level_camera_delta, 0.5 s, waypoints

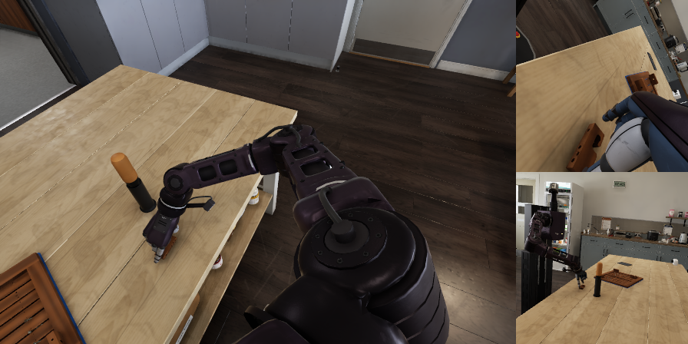R -237 612 268, -24 96 9, -35 0 -94, 52, tips 12 -4 105, 13 83 106, 5 37 63, -8 33 55, -18 33 50. Base. Head -51 50. Camera 1400, 0 77 64, 100 0 0

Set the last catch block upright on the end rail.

R497516502500500500502t500498500i500501500m500500501r500500500l500500501 B500500500
